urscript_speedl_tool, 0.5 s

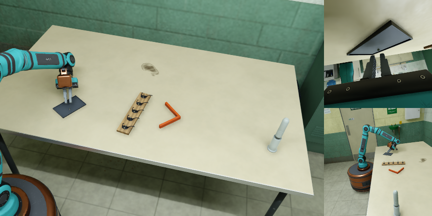R -436 1161 1189, 15 58 -80, 98 -1 18, 12. Base. Camera 1199, 4 71 71, 100 -5 0

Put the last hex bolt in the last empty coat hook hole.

speedl(in_tool([-0.006, 0.007, 0.043, 0.02, 0.00, 0.00]), a=5)
rq_move(226)
set_base([0.000, 0.000, 0.000])
